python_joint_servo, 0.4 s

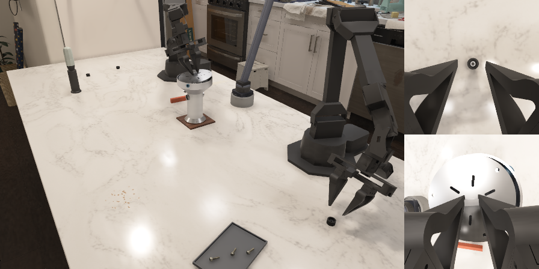R joints 62 26 61 17 78 -28, 261 32 200, -13 37 -92, 99 -1 -14, 17. L joints -65 -9 143 43 42 -97, 257 676 51, 50 -1 -87, -1 -100 0, 37. Camera 831 974 565, -47 -73 -49, -84 54 0
right.servo_j([1.081, 0.450, 1.069, 0.298, 1.356, -0.482])
right.gripper.move(0.017)
left.servo_j([-1.140, -0.163, 2.491, 0.745, 0.734, -1.698])
left.gripper.move(0.037)

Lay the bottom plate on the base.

right.servo_j([1.076, 0.460, 1.054, 0.305, 1.367, -0.489])
right.gripper.move(0.013)
